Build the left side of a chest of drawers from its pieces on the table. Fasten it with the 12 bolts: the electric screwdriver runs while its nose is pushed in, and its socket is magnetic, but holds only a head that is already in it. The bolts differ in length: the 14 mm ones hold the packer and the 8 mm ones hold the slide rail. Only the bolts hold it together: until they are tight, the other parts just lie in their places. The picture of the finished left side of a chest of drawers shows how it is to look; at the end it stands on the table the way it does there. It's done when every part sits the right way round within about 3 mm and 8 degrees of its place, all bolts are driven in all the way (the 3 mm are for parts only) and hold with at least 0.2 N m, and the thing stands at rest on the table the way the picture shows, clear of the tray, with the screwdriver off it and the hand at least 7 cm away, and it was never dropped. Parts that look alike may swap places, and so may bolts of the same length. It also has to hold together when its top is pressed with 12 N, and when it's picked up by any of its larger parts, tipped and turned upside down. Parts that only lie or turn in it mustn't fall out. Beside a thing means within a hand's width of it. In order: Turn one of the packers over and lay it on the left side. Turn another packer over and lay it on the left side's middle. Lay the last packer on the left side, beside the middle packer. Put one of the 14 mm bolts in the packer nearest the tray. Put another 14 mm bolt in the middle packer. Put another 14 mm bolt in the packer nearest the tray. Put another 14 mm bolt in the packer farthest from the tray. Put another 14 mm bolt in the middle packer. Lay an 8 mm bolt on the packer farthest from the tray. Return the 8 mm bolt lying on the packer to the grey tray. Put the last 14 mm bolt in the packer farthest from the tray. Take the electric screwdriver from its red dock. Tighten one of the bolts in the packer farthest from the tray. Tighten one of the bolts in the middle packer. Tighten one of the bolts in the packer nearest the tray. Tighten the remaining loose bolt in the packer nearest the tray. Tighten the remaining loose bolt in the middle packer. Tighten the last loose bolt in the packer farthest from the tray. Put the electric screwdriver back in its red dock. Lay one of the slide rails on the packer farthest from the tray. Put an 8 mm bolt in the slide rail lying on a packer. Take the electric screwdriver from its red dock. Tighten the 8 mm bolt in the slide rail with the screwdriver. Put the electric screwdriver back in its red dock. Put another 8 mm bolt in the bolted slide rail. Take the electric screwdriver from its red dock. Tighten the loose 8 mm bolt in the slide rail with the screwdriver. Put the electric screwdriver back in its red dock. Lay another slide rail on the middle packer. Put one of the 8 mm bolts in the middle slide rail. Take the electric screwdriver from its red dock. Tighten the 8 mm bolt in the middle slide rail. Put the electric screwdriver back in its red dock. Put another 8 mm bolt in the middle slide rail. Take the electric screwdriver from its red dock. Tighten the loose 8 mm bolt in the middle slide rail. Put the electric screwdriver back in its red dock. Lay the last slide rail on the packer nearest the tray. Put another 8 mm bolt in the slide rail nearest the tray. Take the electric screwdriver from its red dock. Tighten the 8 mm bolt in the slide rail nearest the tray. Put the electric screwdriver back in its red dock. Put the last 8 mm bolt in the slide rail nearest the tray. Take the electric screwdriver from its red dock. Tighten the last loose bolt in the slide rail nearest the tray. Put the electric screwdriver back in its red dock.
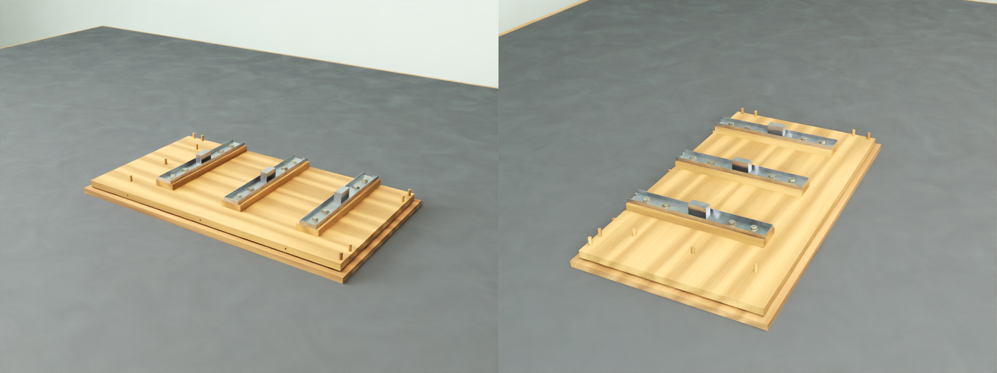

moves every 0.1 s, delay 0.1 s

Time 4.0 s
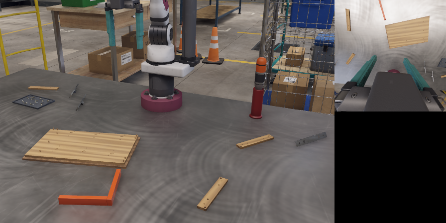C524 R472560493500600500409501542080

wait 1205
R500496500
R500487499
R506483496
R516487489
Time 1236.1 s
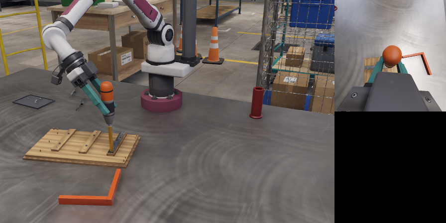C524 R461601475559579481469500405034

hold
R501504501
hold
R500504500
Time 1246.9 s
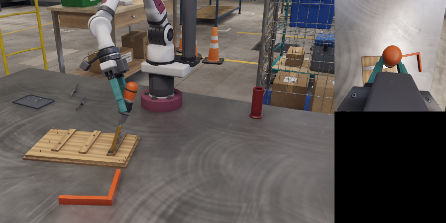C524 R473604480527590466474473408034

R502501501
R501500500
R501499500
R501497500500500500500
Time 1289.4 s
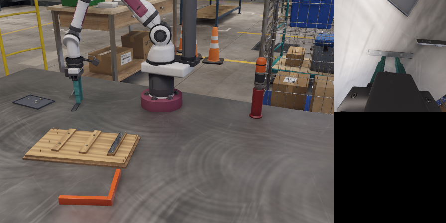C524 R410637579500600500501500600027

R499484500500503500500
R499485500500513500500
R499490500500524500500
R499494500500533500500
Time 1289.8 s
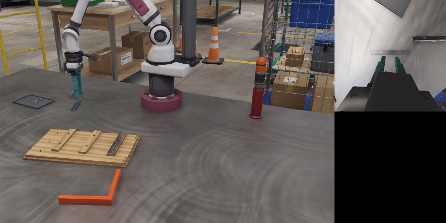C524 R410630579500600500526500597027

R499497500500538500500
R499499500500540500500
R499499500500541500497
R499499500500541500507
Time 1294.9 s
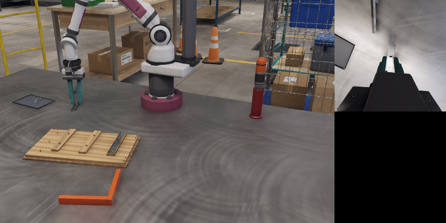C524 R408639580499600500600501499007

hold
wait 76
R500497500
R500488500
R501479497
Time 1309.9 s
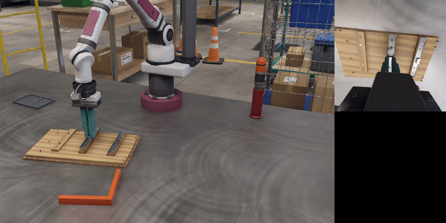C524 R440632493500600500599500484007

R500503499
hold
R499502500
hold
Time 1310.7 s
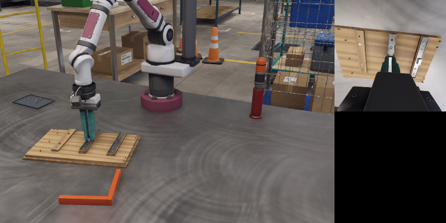C524 R440634492500600500599501485007

R500501500
hold
R500501500
hold
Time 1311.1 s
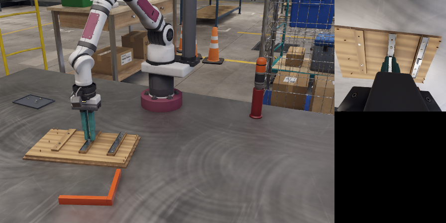C524 R439634492500600500599501485007

hold
hold
hold
hold
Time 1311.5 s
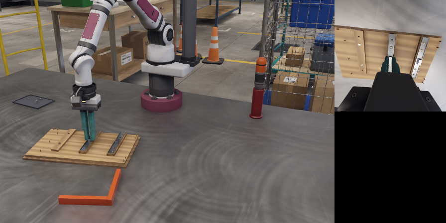C524 R439634492500600500599501485007

hold
hold
hold
hold
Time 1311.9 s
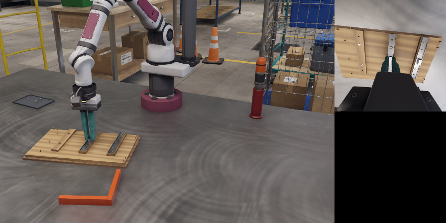C524 R439634492500600500599500485007

hold
hold
hold
hold
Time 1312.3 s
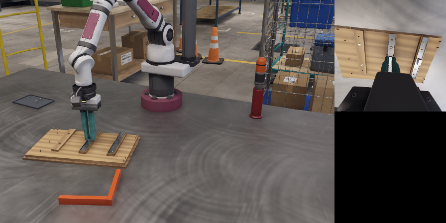C524 R439634492500600500599500485007

hold
hold
hold
hold
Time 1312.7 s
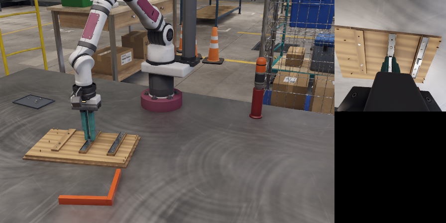C524 R440634492500600500599500485007

hold
hold
hold
hold
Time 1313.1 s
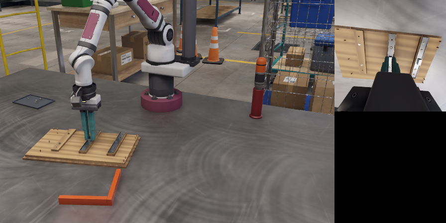C524 R440634492500600500599500485007

hold
hold
hold
hold
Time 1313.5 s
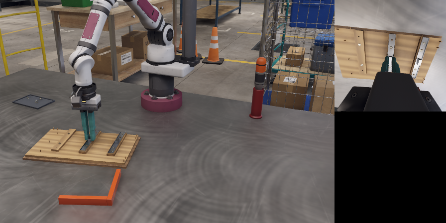C524 R440634492500600500599500485007

hold
hold
hold
hold
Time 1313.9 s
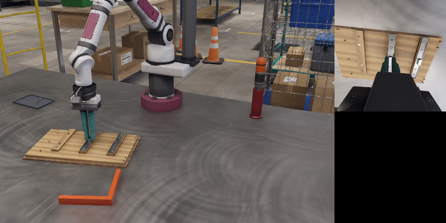C524 R440634492500600500599500485007

hold
hold
hold
hold
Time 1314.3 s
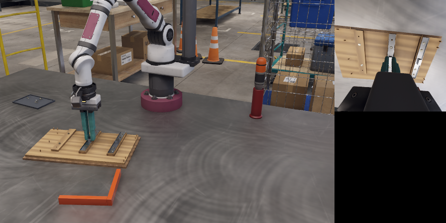C524 R440634492500600500599500485007

hold
hold
hold
hold
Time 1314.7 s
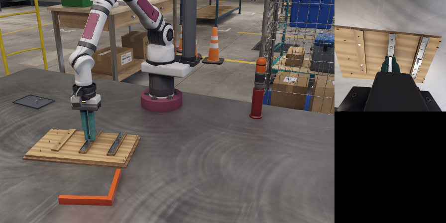C524 R440634492500600500599500485007

hold
hold
hold
hold
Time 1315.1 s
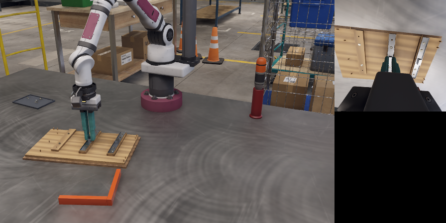C524 R440634492500600500599500485007

hold
hold
hold
hold
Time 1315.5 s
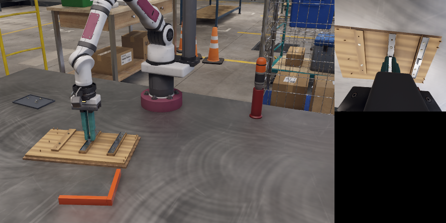C524 R440634492500600500599500485007

hold
hold
hold
hold
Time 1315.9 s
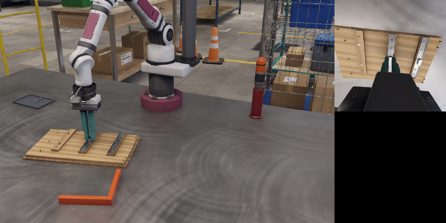C524 R440634492500600500599500485007

hold
hold
hold
hold
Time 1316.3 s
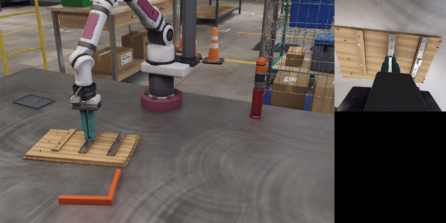C524 R440634492500600500599500485007

hold
hold
hold
hold
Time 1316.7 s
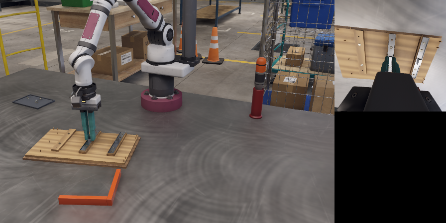C524 R440634492500600500599500485007

hold
hold
hold
hold
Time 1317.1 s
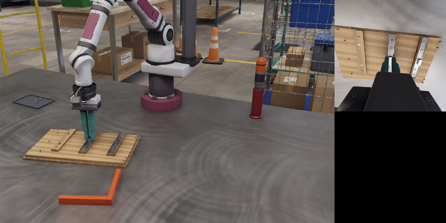C524 R440634492500600500599500485007

hold
hold
hold
hold
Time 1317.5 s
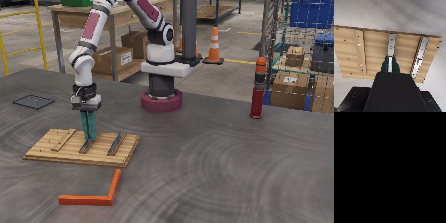C524 R440634492500600500599500485007

hold
hold
hold
hold
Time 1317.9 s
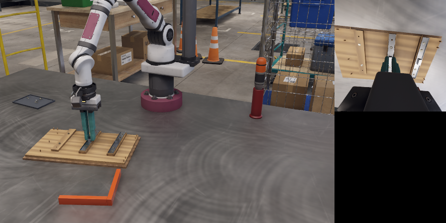C524 R440634492500600500599500485007

hold
hold
hold
hold
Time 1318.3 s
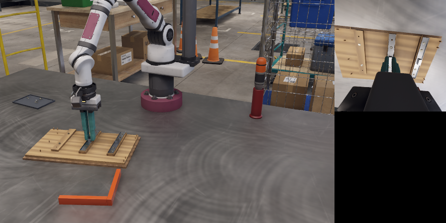C524 R440634492500600500599500485007

hold
hold
hold
hold
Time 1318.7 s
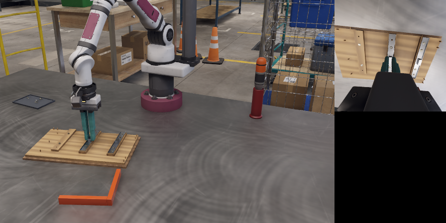C524 R440634492500600500599500485007

R500500500500500500490
hold
R500500500500500500514
R500500500500500500507
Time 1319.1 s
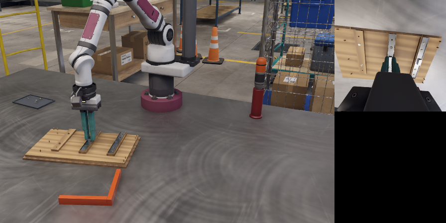C524 R440634492500600500599500485007

hold
hold
hold
hold
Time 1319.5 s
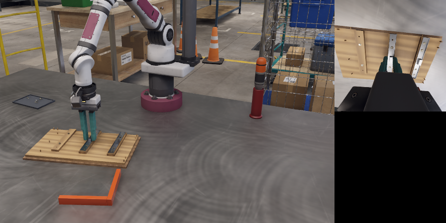C524 R439634492499600500599501485015

hold
hold
hold
hold
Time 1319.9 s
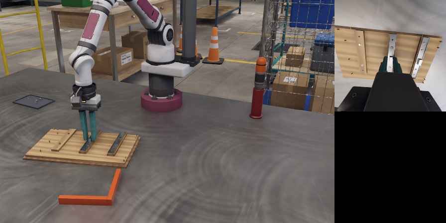C524 R439634492499600500599501485015

hold
hold
hold
hold
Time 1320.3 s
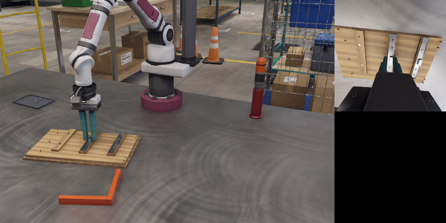C524 R439634492499600500599501485015

hold
hold
hold
hold
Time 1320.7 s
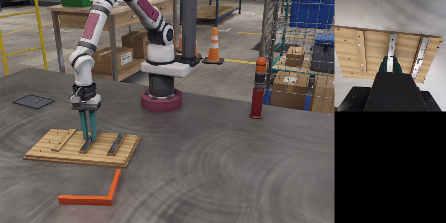C524 R439634492499600500599501485014

hold
hold
hold
hold
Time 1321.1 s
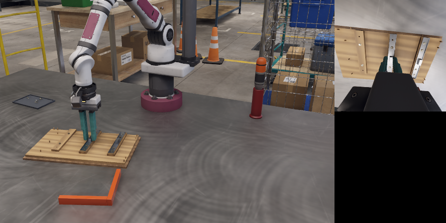C524 R439634492499600500599501485014

hold
hold
hold
hold
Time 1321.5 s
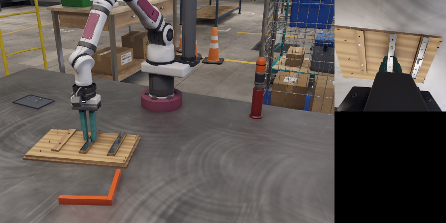C524 R439634492499600500599501485014

hold
hold
hold
hold
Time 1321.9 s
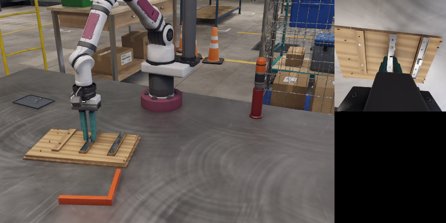C524 R439634492499600500599501485014

hold
hold
hold
hold
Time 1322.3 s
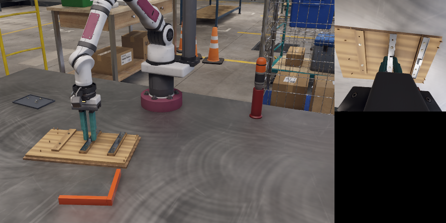C524 R439634492499600500599501485014

hold
hold
hold
hold
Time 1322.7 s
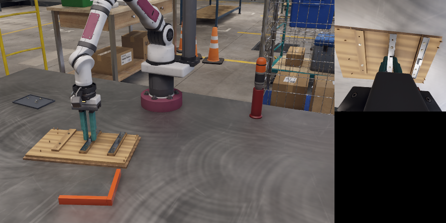C524 R439634492499600500599501485014

hold
hold
hold
hold
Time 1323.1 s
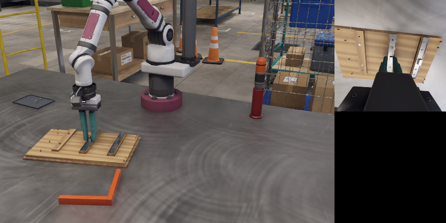C524 R439634492499600500599501485014

hold
hold
hold
hold
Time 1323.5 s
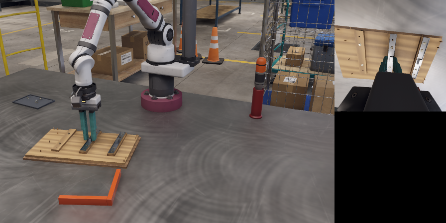C524 R439634492499600500599501485014

hold
hold
hold
hold
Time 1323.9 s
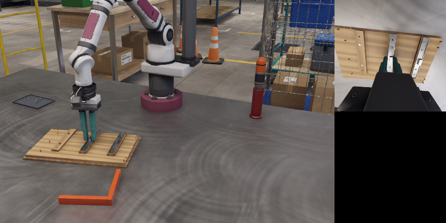C524 R439634492499600500599501485014

hold
hold
hold
hold
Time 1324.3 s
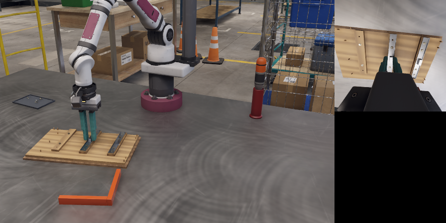C524 R439634492499600500599501485014

hold
hold
hold
hold
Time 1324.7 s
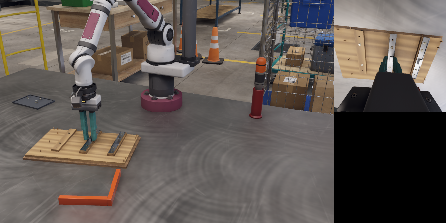C524 R439634492499600500599501485014

hold
hold
hold
hold
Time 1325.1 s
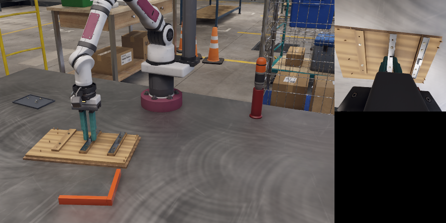C524 R439634492499600500599501485014

hold
hold
hold
hold
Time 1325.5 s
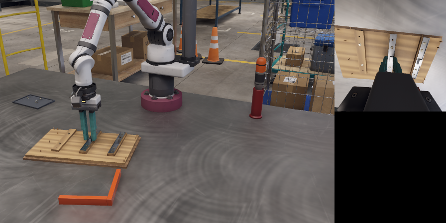C524 R439634492499600500599501485014

hold
hold
hold
hold
